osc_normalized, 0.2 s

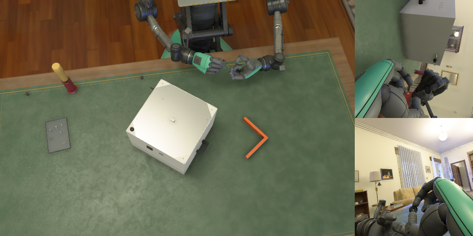R 445 4 149, 15 94 -30, 74 9 67, 3, tips 18 33 106, 19 59 108, 7 44 68, -9 41 61, -21 40 55. L 441 37 127, -33 -81 49, -60 58 55, 13, tips 17 -27 107, 17 -67 108, 7 -43 74, -10 -40 66, -22 -39 60. Base. Camera 1100 -295 1296, -36 5 -93, 14 99 0

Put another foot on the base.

[0.059, -0.189, 0.165, -0.239, 0.047, -0.010, 0.99, 0.000, 0.000, 0.000, 0.000, 0.000, 0.000, 0.000, 0.000, 0.000, 0.000, 0.000, 0.000, 0.000, 0.000, 0.000, 0.000, 0.000, 0.000, 0.000, 0.000, 0.000, 0.73, 0.000, 0.000, 0.000, 0.000, 0.000, 0.000, 0.000, 0.000, 0.000, 0.000, 0.000, 0.000, 0.000, 0.000, 0.000, 0.000, 0.000, 0.000]
